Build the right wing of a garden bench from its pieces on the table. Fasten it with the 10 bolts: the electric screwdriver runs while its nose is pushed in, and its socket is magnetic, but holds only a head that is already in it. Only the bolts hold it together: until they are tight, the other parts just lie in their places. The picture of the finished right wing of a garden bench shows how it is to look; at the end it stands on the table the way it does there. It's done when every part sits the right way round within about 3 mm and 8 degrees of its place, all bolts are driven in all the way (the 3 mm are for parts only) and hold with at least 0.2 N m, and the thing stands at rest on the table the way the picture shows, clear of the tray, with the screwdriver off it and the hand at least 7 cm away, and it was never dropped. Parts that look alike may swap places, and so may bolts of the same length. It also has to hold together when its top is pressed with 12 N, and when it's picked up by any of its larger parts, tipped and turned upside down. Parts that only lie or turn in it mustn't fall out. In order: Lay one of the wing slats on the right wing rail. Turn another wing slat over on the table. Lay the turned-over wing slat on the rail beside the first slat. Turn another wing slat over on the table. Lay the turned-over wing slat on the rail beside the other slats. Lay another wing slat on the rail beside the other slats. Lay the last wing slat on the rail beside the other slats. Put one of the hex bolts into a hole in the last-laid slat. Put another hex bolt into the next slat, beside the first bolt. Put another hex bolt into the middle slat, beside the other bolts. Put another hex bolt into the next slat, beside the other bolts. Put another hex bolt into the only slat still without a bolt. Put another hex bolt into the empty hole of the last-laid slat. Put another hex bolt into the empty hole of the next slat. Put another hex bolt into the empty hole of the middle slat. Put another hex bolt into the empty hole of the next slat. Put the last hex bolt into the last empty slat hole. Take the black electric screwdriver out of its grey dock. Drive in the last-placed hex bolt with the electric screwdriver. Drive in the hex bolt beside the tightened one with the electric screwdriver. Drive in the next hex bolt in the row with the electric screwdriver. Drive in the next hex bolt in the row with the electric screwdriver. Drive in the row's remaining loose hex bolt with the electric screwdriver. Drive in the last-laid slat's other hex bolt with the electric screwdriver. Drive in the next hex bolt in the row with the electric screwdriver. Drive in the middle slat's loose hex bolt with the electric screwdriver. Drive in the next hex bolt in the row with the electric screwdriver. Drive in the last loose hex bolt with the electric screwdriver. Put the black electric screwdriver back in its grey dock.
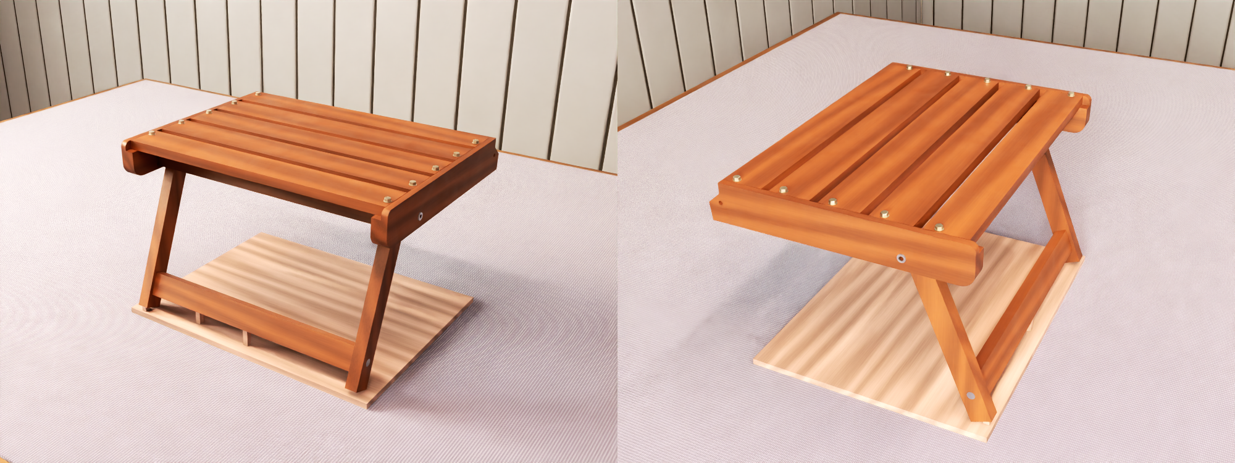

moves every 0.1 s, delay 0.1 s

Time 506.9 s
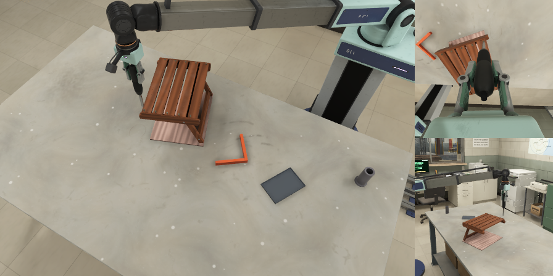C557 R437700438500600500408500539030e461648446

R500506500
R500503501
R500502501
R501502501
R501502500
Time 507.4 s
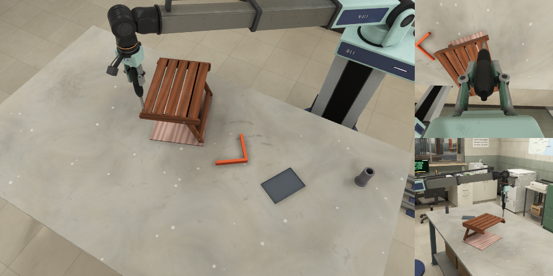C557 R437703438500600500408500539030e461651446

R501502500
R500503500
R500503500
R500502500
R500501500
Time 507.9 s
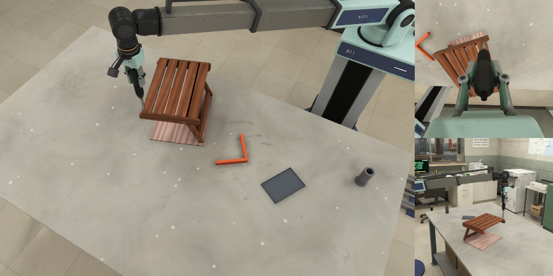C557 R437705438500600500408500539030e461652446

R500502500
R500503500
hold
R500502500
R500502500
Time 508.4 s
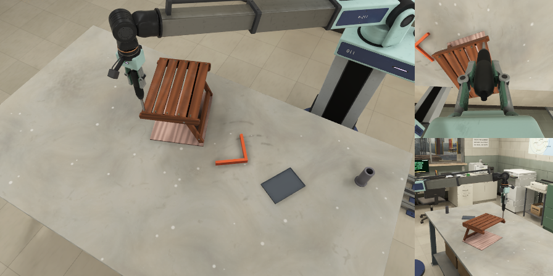C557 R437706438500600500408500539030e461654446

R500503500
R500504500
hold
R500504500
hold
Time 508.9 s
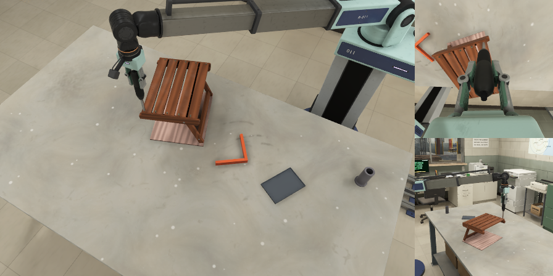C557 R438707438500600500408500539030e461654446

hold
hold
hold
hold
hold
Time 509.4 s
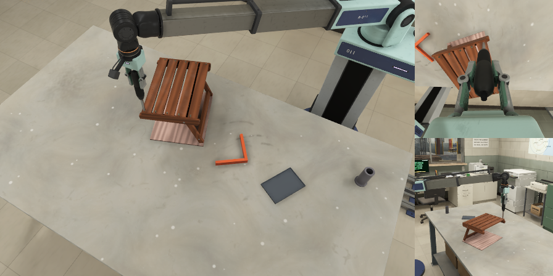C557 R438707438500600500408500539030e461654446

hold
R500504499
R500505499
hold
hold
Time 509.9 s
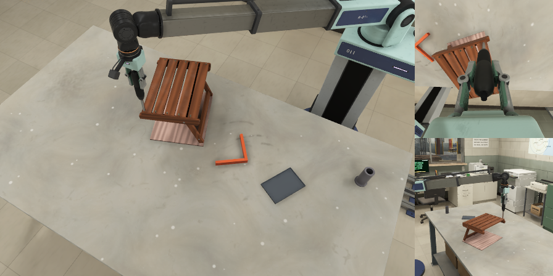C557 R438707438500600500408500539030e461654446

R500505500
hold
R500505500
hold
R500505500
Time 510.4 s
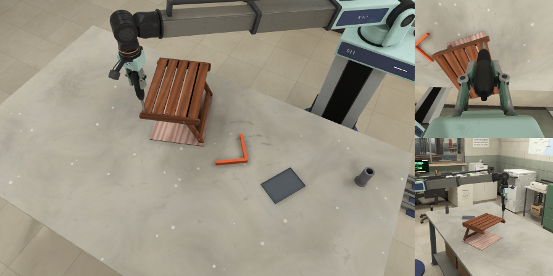C557 R438707438499600500408499539030e462655446

hold
R500506500
hold
hold
hold
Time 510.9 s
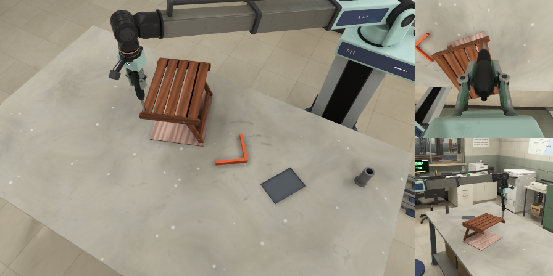C557 R438707438499600500408499539030e462655446

hold
hold
hold
R499506500
hold
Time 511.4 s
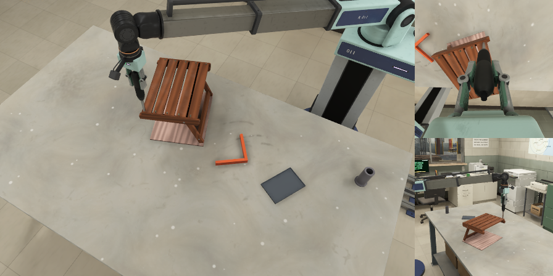C557 R438708438499600500408499539030e462655446

hold
hold
hold
hold
R500506500
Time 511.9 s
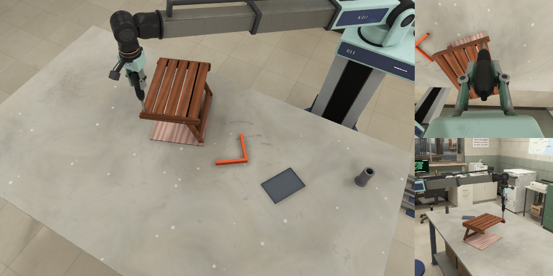C557 R438708438500600500408500539030e461655446

hold
hold
hold
hold
hold
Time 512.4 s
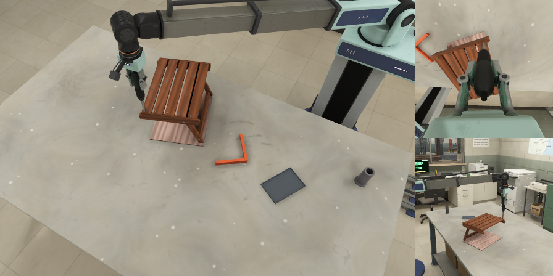C557 R438708438499600500408499539030e462655446

hold
hold
R500506500
hold
hold
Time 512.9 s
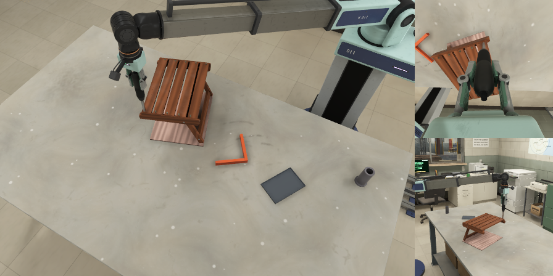C557 R438708438499600500408499539030e462656446

hold
R499506500
hold
hold
R500506500
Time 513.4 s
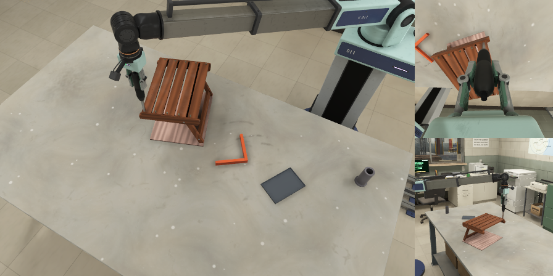C557 R438708438499600500408499539030e462656446

hold
hold
R500506499
hold
R499507500
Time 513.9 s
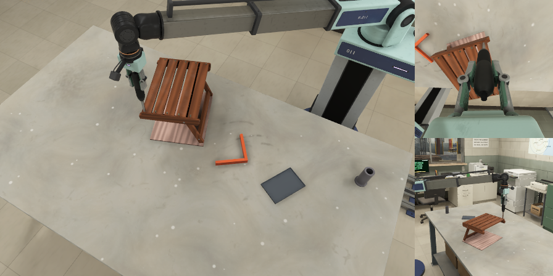C557 R438708438499600500408499539030e462656446

hold
R499506500
hold
hold
R500506500
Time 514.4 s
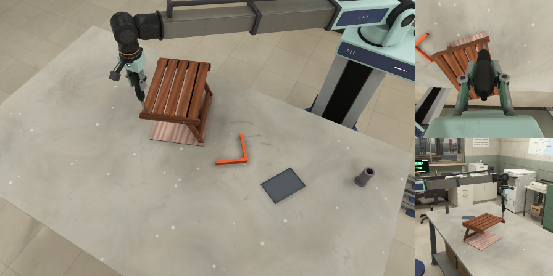C557 R438709438500600500408500539030e461656446

hold
hold
hold
hold
R500507500
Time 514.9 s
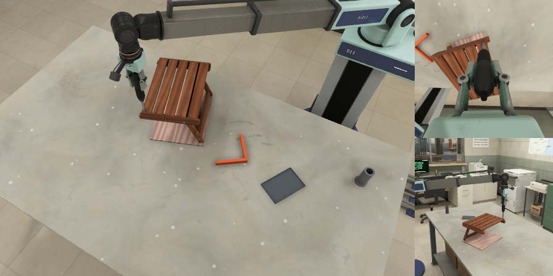C557 R438709438499600500408499539030e462656446

hold
R500506500
hold
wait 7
R500496500
R500482500
